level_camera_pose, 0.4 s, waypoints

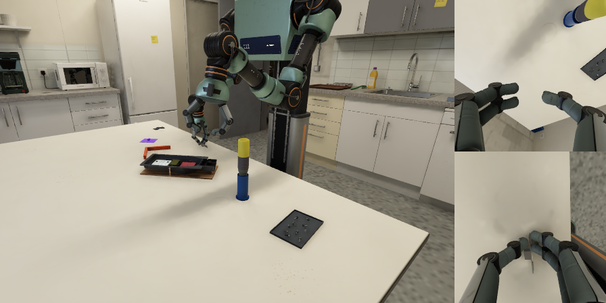R -147 443 1349, 7 100 4, 85 -8 52, 3, tips 0 -12 146, 12 8 147, -12 8 147. L -60 195 665, -19 97 -18, 97 16 -17, 32, tips 0 26 130, 12 -24 131, -12 -24 131. Base. Camera 1221, 0 35 94, 100 0 0
R463611587507600504585492552003t500500500i500500500m500500500 L485549416481597482597516483032t500500500i500500500m500500500 B500500500

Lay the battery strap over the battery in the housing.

R464611588507600504585492552000t500506499i500494498m500494498 L485549416481597482597516483033
